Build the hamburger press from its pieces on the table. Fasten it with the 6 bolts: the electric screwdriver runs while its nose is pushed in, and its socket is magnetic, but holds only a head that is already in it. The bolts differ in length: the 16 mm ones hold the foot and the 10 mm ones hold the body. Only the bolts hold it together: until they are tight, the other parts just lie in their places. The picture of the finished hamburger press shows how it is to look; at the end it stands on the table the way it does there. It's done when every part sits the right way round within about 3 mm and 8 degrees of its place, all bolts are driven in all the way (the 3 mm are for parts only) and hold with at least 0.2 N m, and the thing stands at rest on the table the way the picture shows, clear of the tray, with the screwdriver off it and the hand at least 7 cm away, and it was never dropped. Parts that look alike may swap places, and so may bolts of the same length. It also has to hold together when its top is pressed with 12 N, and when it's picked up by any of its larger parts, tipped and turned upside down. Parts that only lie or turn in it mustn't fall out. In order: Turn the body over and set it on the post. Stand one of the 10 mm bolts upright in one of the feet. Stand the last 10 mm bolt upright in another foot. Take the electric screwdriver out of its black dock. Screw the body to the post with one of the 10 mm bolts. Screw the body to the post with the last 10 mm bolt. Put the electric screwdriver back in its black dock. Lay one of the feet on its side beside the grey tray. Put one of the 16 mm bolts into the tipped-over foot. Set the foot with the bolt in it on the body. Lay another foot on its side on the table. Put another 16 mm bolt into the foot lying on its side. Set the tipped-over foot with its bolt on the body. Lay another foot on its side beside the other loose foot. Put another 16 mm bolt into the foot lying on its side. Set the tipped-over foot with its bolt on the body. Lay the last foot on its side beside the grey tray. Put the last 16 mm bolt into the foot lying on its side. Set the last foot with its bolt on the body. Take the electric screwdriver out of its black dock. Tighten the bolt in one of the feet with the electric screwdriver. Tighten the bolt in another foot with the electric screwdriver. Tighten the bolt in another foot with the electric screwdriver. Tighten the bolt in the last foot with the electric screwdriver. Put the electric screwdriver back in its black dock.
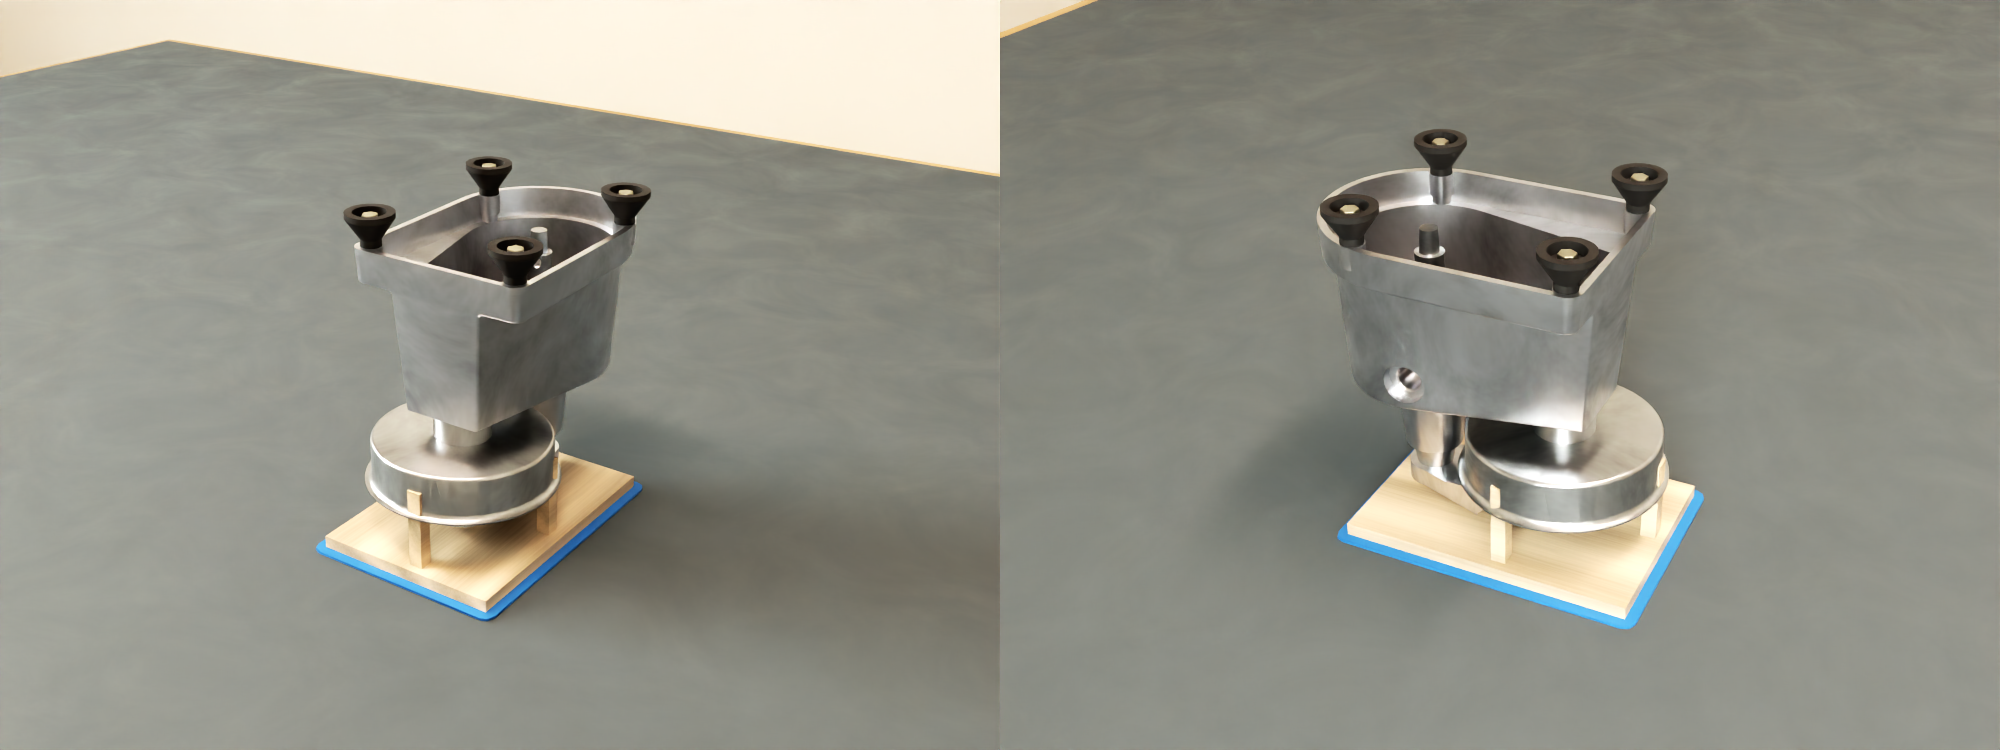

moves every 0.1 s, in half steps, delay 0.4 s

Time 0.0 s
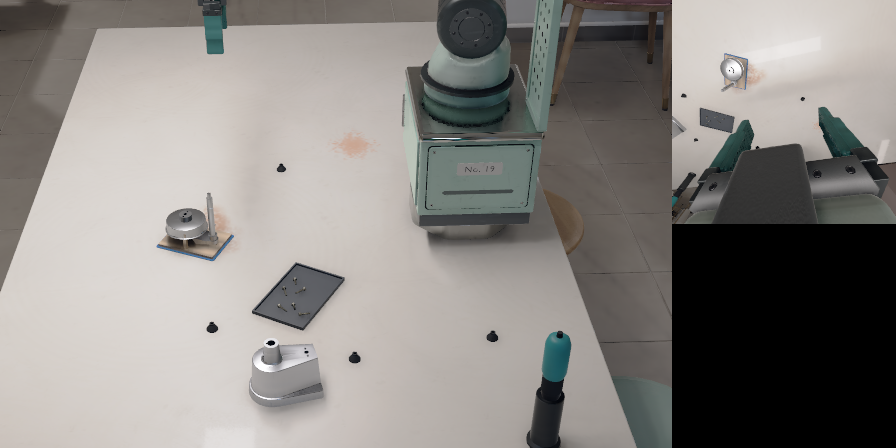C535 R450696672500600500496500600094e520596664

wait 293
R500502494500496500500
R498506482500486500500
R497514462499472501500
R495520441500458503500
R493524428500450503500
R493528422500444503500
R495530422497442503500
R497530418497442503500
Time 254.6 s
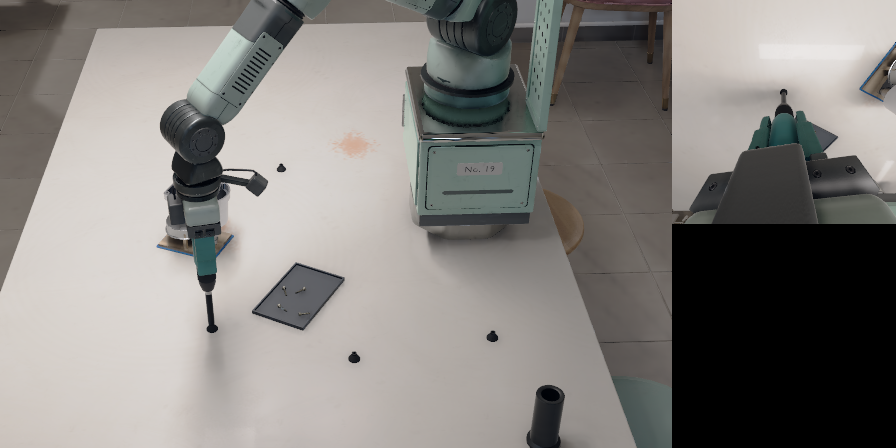C535 R452741568500600500477500597034e505631603

hold
hold
hold
hold
hold
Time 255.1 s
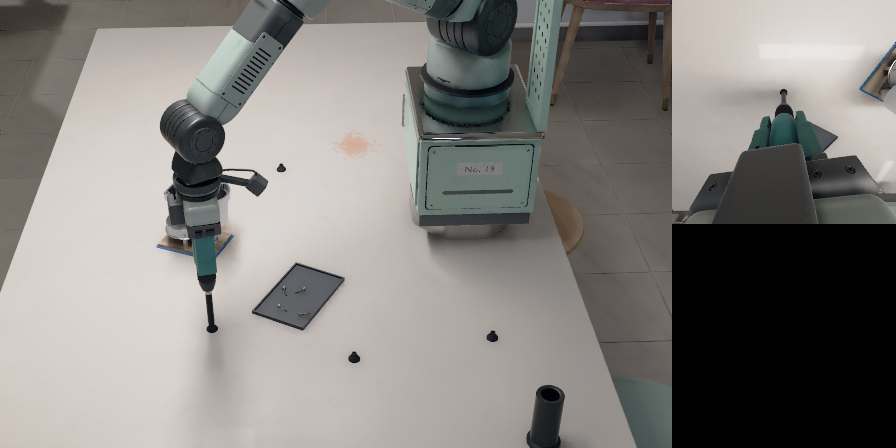C535 R452741568500600500477500597034e505631603

hold
hold
hold
hold
hold
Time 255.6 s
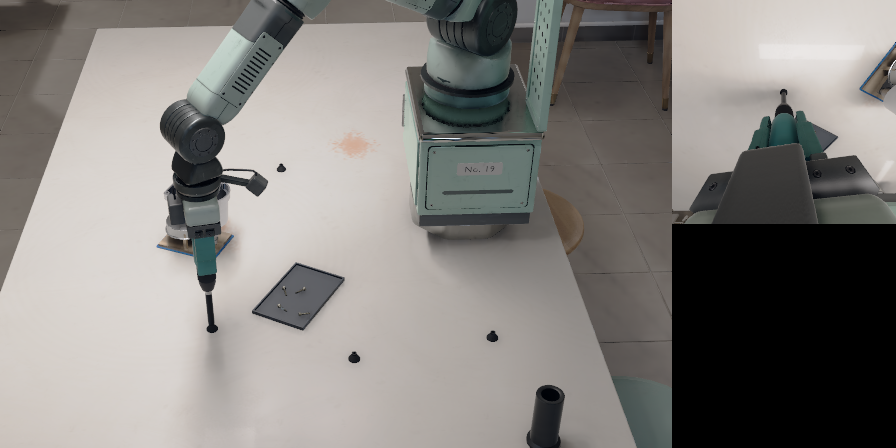C535 R452741568500600500477500597034e505631603

hold
hold
hold
hold
hold
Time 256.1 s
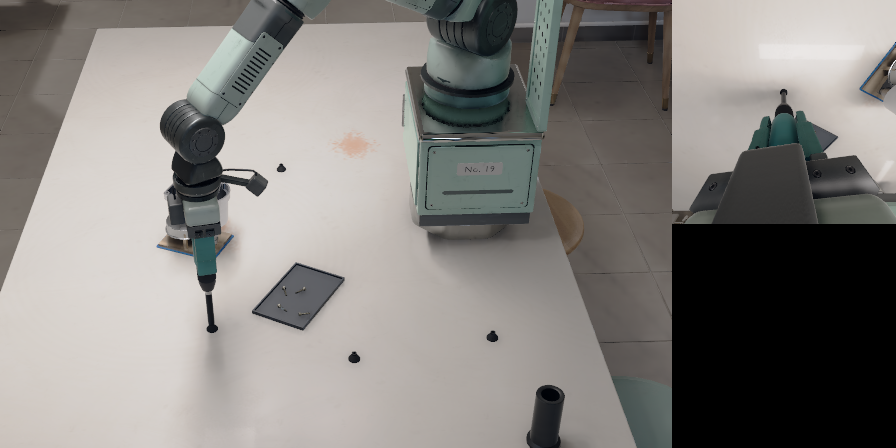C535 R452741568500600500477500597034e505631603

hold
hold
hold
hold
hold
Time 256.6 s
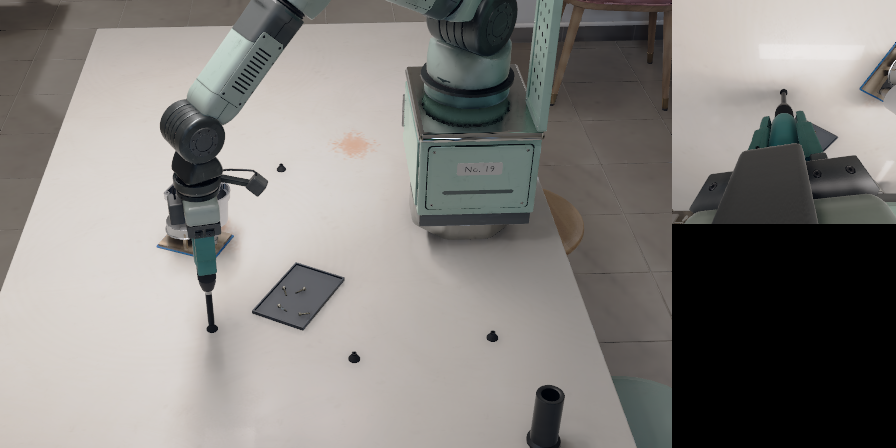C535 R452741568500600500477500597034e505631603

hold
hold
hold
hold
hold
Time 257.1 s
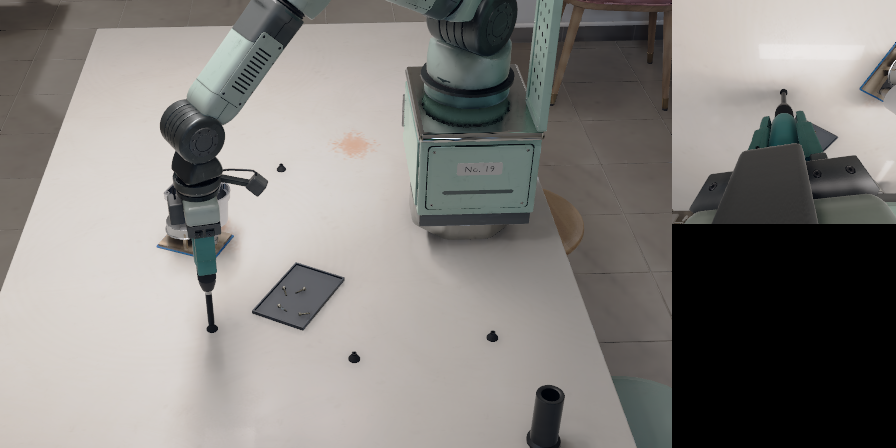C535 R452741568500600500477500597034e505631603

hold
hold
hold
hold
hold
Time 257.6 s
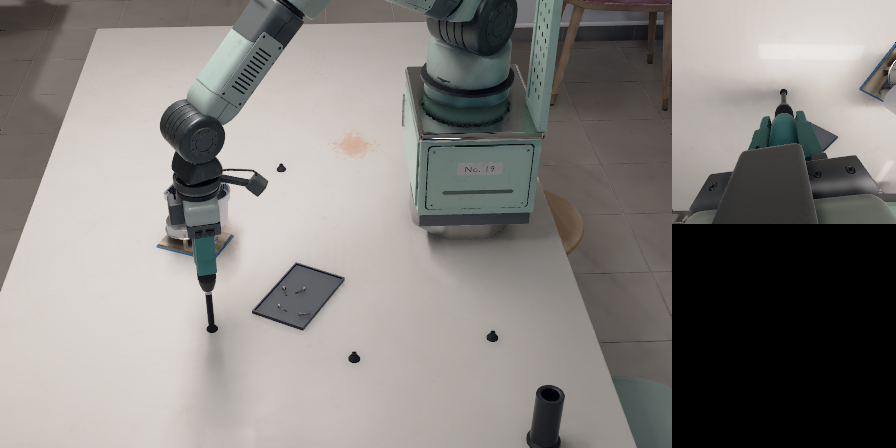C535 R452741568500600500477500597034e505631603

hold
hold
R501500501
R501482501
R498458509500504500500
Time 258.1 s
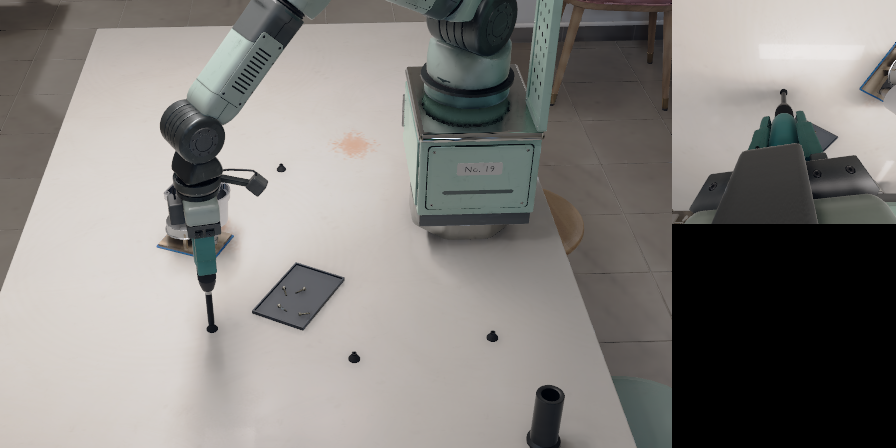C535 R452741568500600500477500597034e505631603

R491432522500506500500
R482420543500512500500
R474424566500518500500
R469438583500524500500
R468444590500526500500
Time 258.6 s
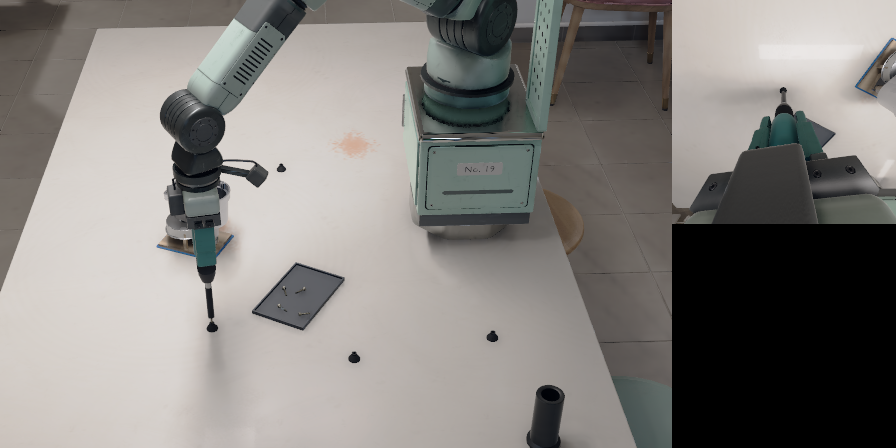C535 R452736569500600500478500598034e506629604

R473452592500526500500
R473456597500526500500
R473460600500528500500
R474460602501528499500
R479464600501528499500
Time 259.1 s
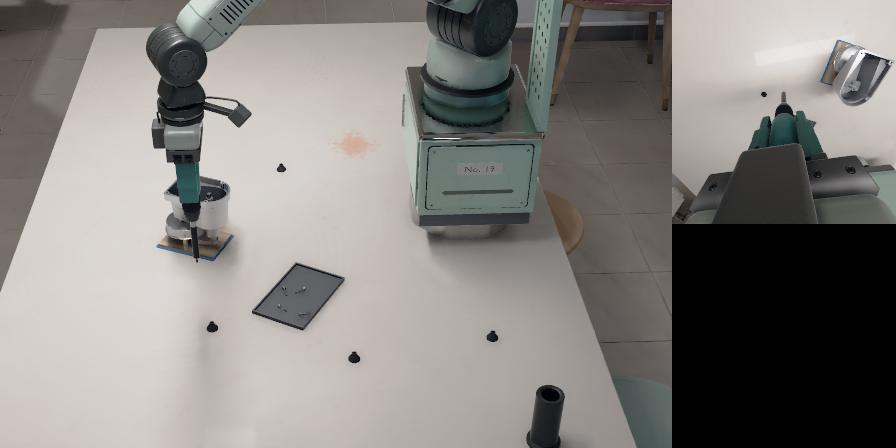C535 R445719587500600500496500600034e508617615

R479470603500528500500
R481480600500528500500
R482494593501526501500
R489514571501520501500
R493534540500510500500
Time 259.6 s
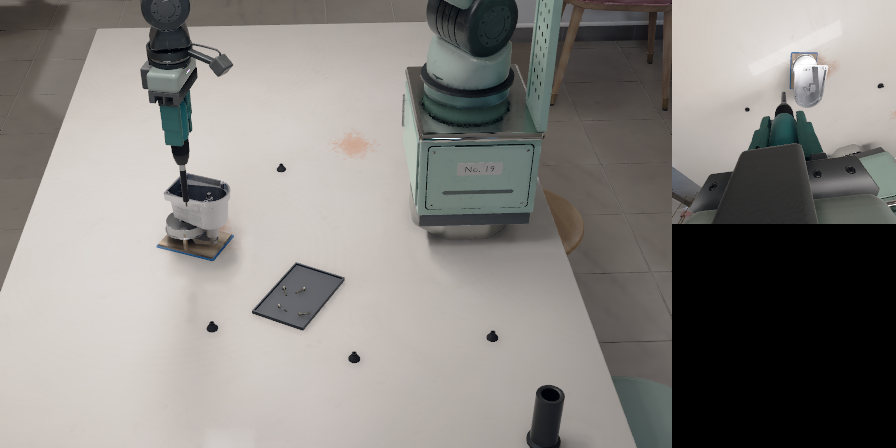C535 R439709613500600500521500598034e508610627

R498550514500504500500
R502558504
R501550501
R500538500e484518488
R501520499
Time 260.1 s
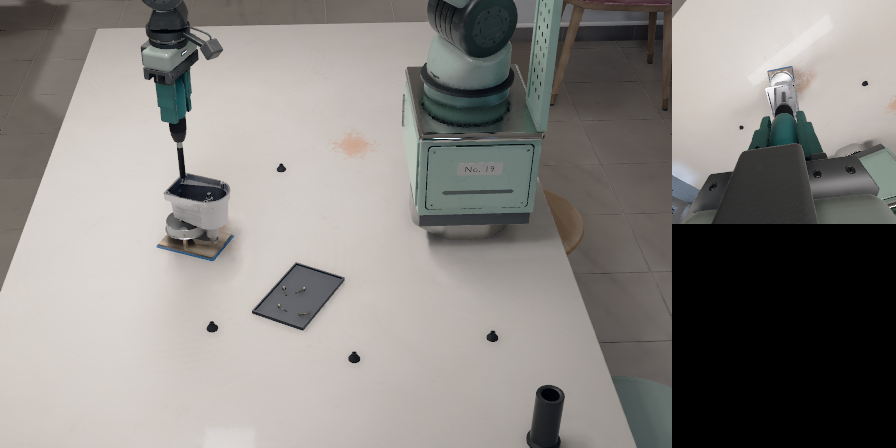C535 R436712631500600500537500593034e505609635

R501508499
hold
hold
hold
hold
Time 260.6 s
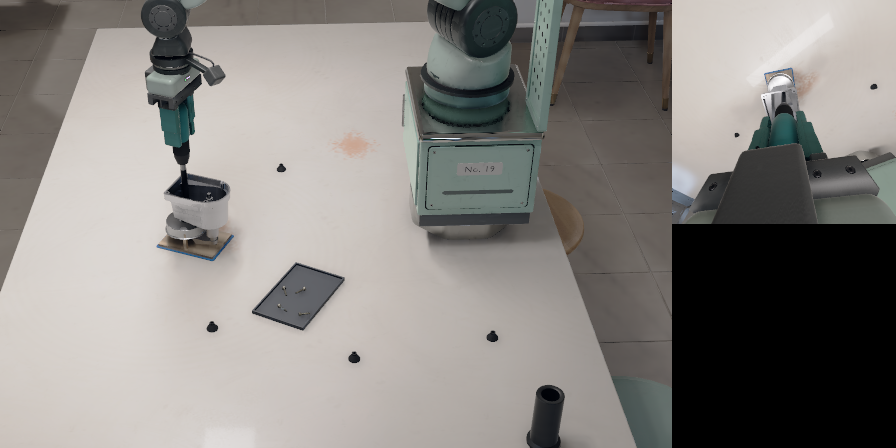C535 R436723631499600500537500593034e501614632

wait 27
R500500500
R500502500
R500506500
R499508501
R499508501
R500508500
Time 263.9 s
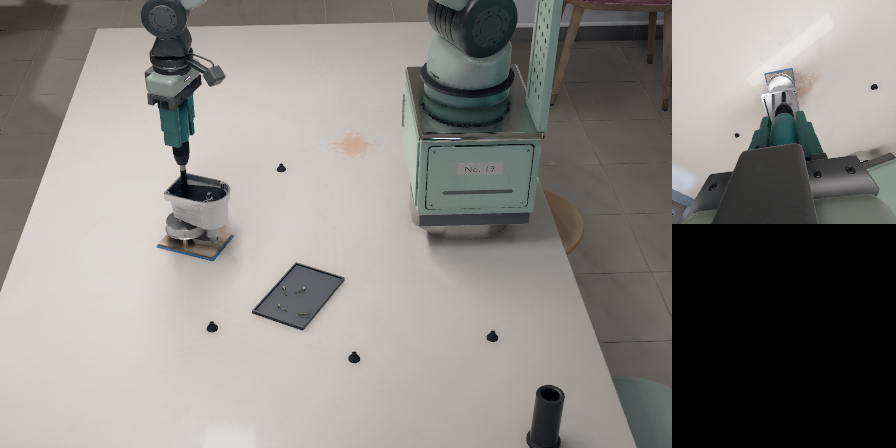C535 R436723631499600500537500593034e501614632

R500506500
R501506501
hold
R500502500
R499502499
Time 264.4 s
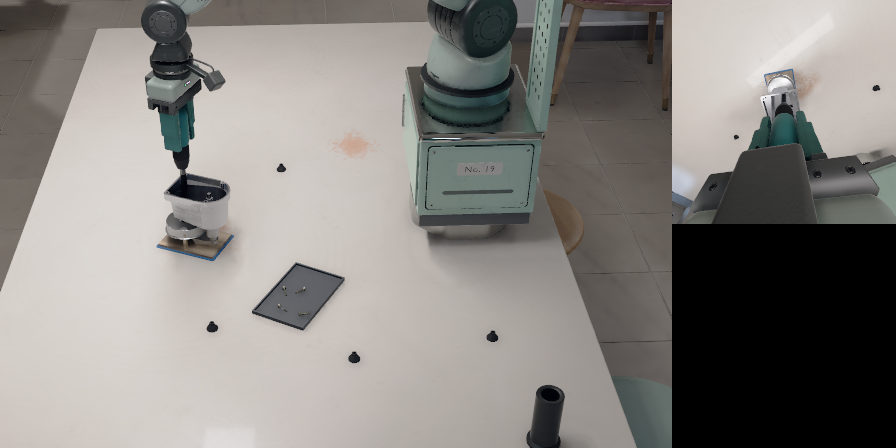C535 R436725631499600500537500593034e500615632

R500504500
R500504500
R500502500
R500502500
R500502500
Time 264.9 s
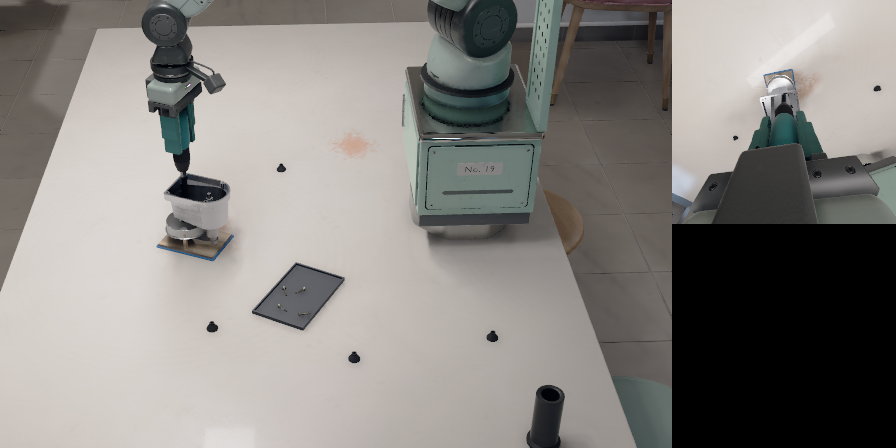C535 R436726631499600500537500593034e499616632

hold
hold
hold
hold
hold
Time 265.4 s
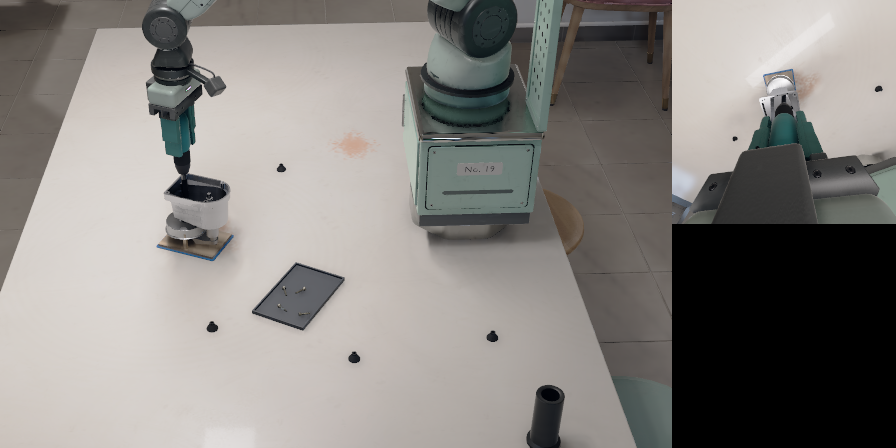C535 R436727631499600500537500593034e499616632

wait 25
R500500500
hold
R500502500
R500502500
R500504500
R500506500
R500508500
R500508500
R500508500
hold
R500508500
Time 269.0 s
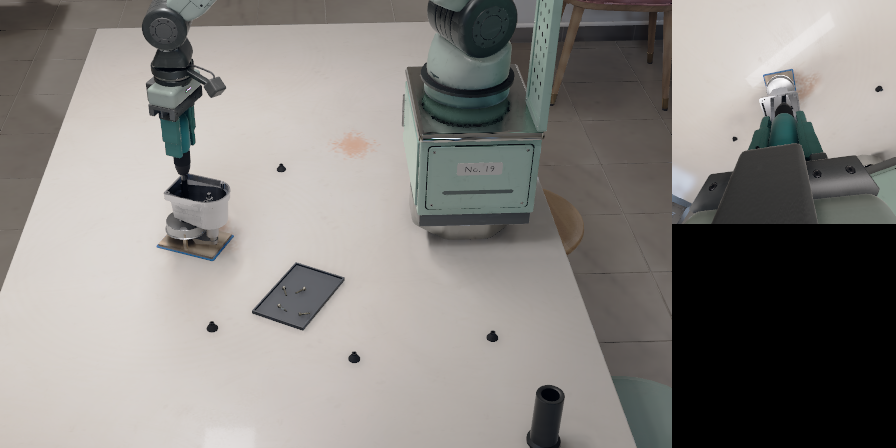C535 R436728631500600500537500593034e498616632

hold
hold
hold
R500508500
hold
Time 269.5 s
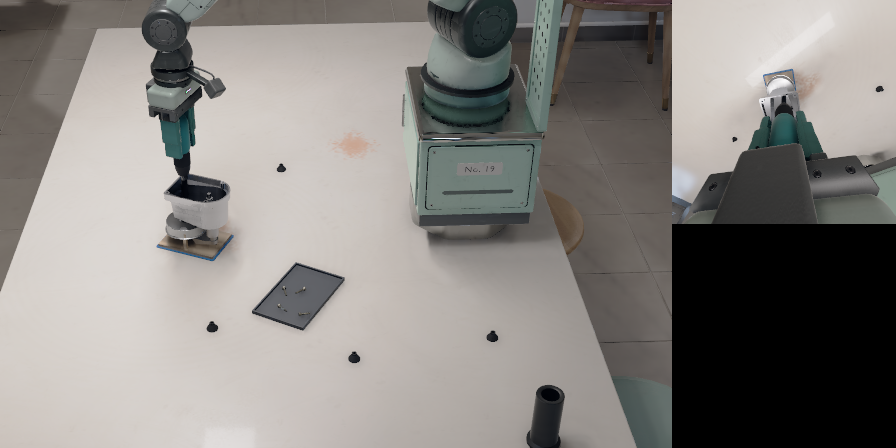C535 R436728631500600500537500593034e498617632

hold
R500508500
hold
hold
R500508500
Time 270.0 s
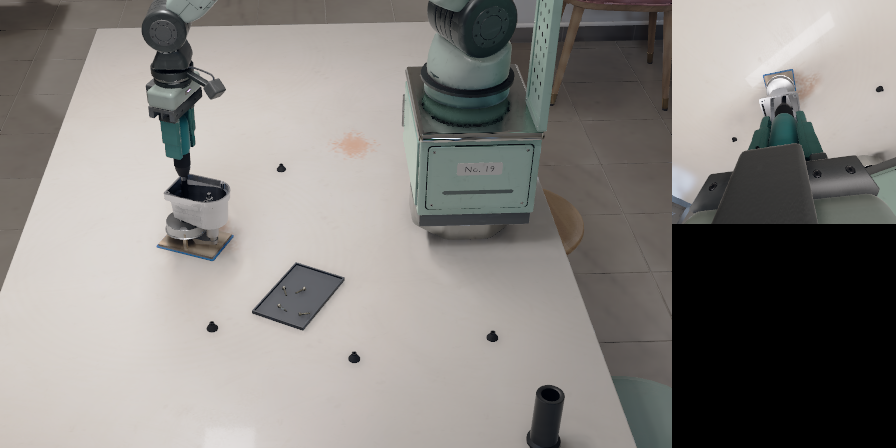C535 R436729631500600500537500593034e498617632

hold
R501508501
R501508501
hold
R500508500
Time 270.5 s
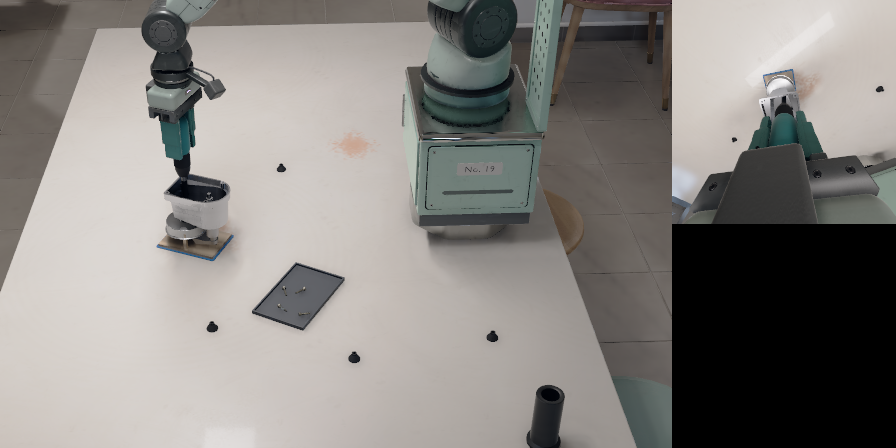C535 R436729631500600500537500593034e498617632

hold
R500510500
hold
hold
hold
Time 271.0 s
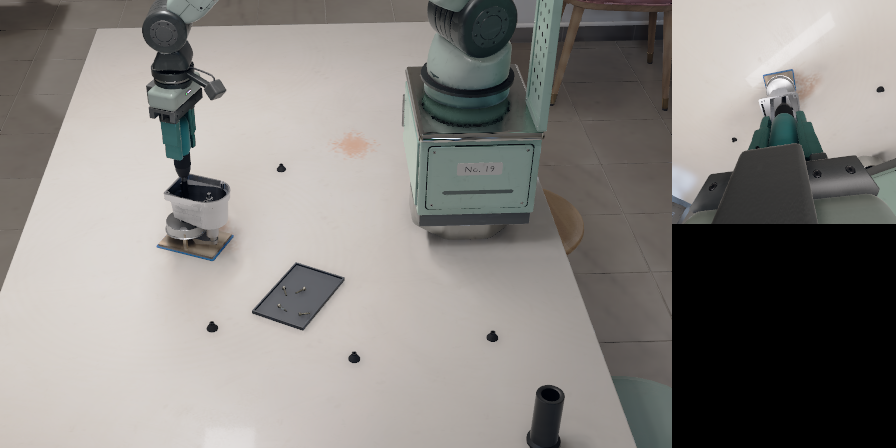C535 R436729631500600500537500593034e498617632

hold
hold
hold
R500510500
hold
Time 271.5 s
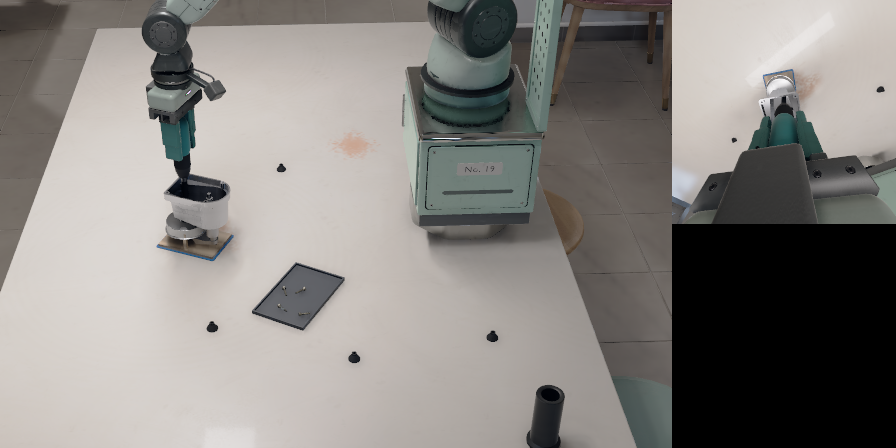C535 R436729631500600500537500593034e497617632

hold
hold
hold
hold
hold
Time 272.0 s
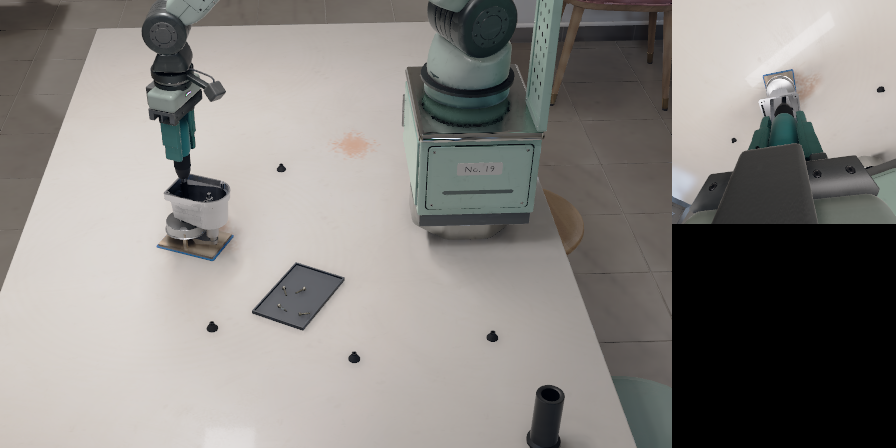C535 R436730631500600500537500593034e497617632

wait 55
R501506501
R501490501
R501468501
R500436500
R498410496
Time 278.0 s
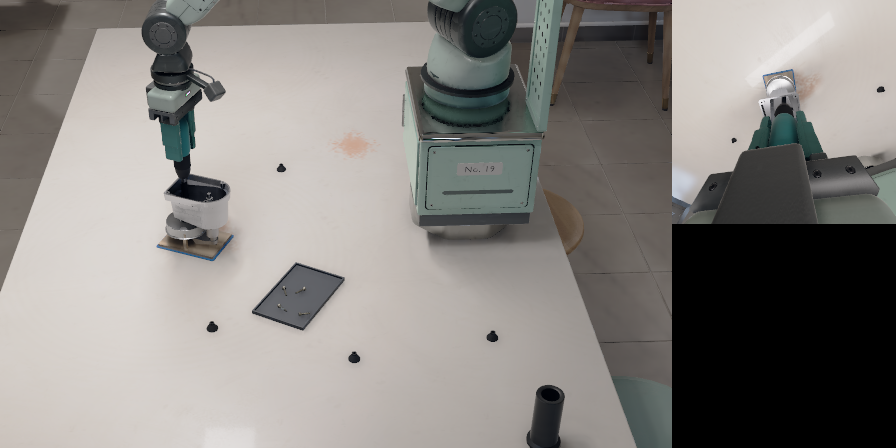C535 R436730631500600500537500593034e497617632

R503412479500496500500
R508432459500490500500
R514462429500484500500
R518486407501480499500
R524498391500478500500
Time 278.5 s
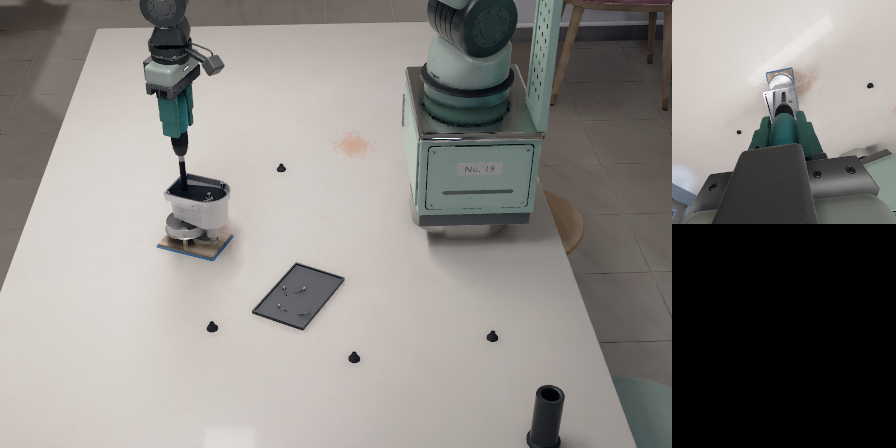C535 R436716631499600500537500593034e503612633

R524502394500478500500
R533504394500476500500
R538504394500476500500
R543502398499478499500
R545502398499478499500
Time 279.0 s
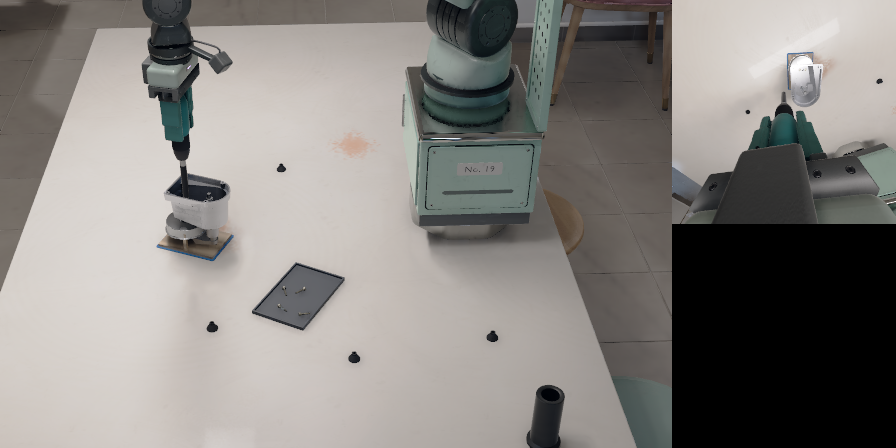C535 R440709610499600500522500597034e509609628

R548502400500476500500
R554502403499476501500
R557502406499478501500e530510459
R560504408500478500500
R566504411500478500500
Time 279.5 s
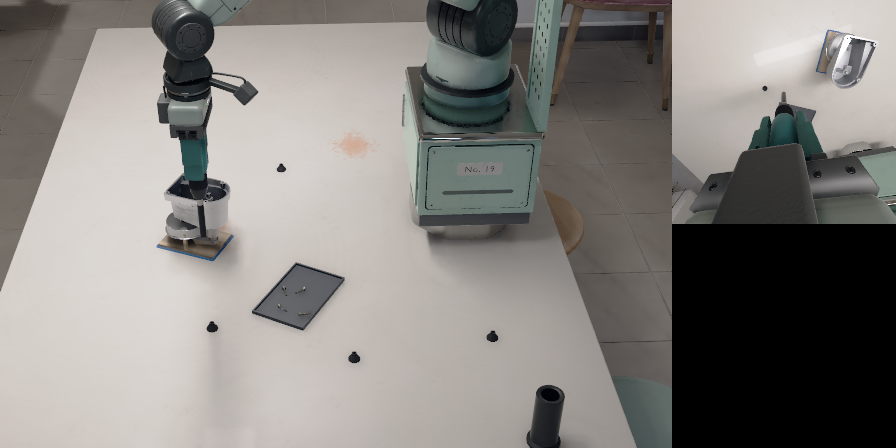C535 R451710583500600500501500600034e513612618

R566502420500478500500
R573500415499478499500
R576500418499478499500
R579502423500478500500
R579504429500478500500
